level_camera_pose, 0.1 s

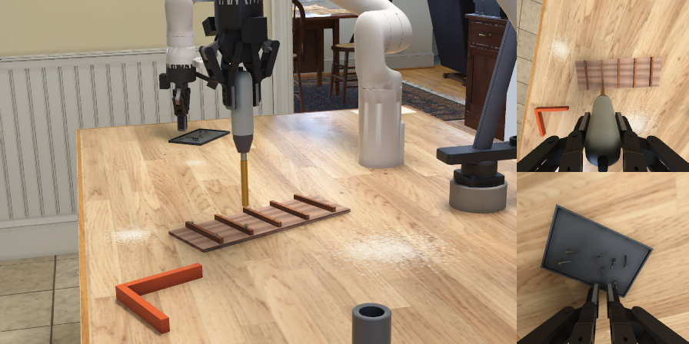R -206 401 1951, -3 100 0, -8 0 -100, 10. L -32 208 1215, 0 100 0, 84 0 55, 36. Camera 450, -1 27 96, 100 3 0
R449600738497600500492500400010 L492552554500600500584500555036

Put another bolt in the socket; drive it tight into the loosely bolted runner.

R450601738486599501491500400010 L492552554500600500584500555026
